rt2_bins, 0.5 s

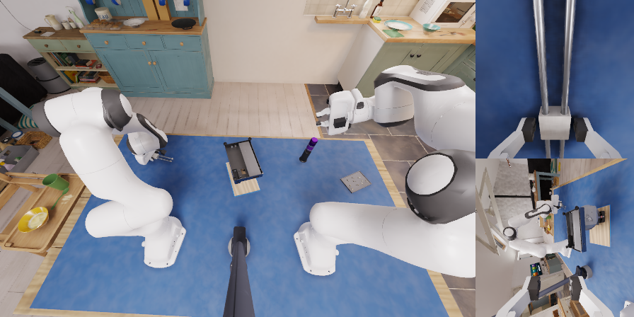R 443 -314 411, 0 94 -35, -1 -35 -94, 34. L 502 559 17, 0 0 -100, -97 23 0, 46. Camera -89 3 901, 55 2 -83, 4 -100 0

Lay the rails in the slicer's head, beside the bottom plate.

0 128 128 128 128 128 128 145 128 127 127 128 128 128 171
